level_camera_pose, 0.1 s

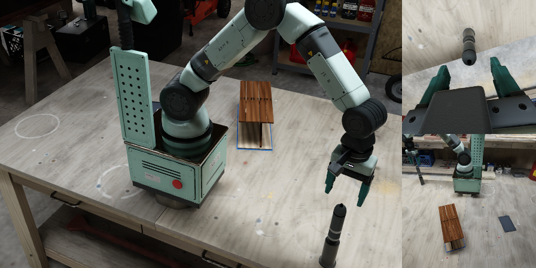R 349 740 777, 0 100 0, 82 0 -57, 70. Camera 1003, -1 58 81, 100 1 0
R587685444500600500582500443070

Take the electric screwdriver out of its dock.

R587688444
